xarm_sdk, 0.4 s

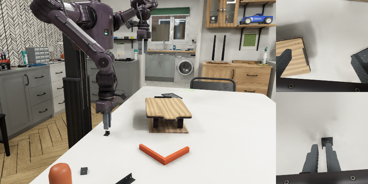R 320 -459 39, -1 0 -100, -3 -100 0, 13. L 372 -45 336, 0 0 -100, 0 100 0, 110. Base. Camera 663 -1196 395, -26 93 -25, 96 27 1
right.set_servo_cartesian([320.3, -458.5, 38.7, -179.9, 0.4, -1.5])
right.set_gripper_position(101)
left.set_servo_cartesian([372.2, -44.6, 336.2, 179.8, -0.2, 180.0])
left.set_gripper_position(850)
base.move(0.0, 0.0, 0.0)

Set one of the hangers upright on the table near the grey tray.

right.set_servo_cartesian([320.9, -458.5, 33.0, -179.9, 0.4, -1.4])
left.set_servo_cartesian([372.7, -44.6, 336.1, 179.9, -0.2, 180.0])
